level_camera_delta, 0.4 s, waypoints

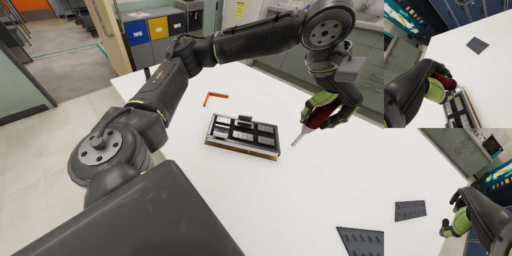R 566 311 -62, 1 100 1, 69 -1 73, 26, tips 16 19 107, 16 75 107, 6 43 74, -10 40 66, -21 39 59. L 312 269 258, -4 100 3, -97 -5 25, 27, tips 16 -25 124, 23 -68 125, 6 -67 124, -10 -43 56, -22 -42 51. Base. Head 53 49. Camera 572, 0 75 66, 100 0 0

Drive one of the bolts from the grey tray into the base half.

R499500501500500500501t500500500i500500500m500500500r500500500l500500500 L499499501500500500485t500488497i500505499m500504499r500501500l500500500 B499441499 E500500
